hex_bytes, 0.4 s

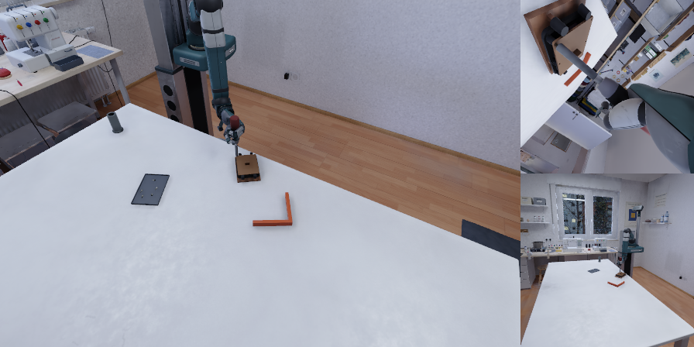R -108 627 785, -32 3 -95, 94 -8 -32, 0, tips 35 64 103, 20 39 66, 5 39 65. Base. Camera 780, 1 71 70, 100 -2 0

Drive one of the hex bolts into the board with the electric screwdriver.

800800800800800800FFF800800800800800800800800800800800800
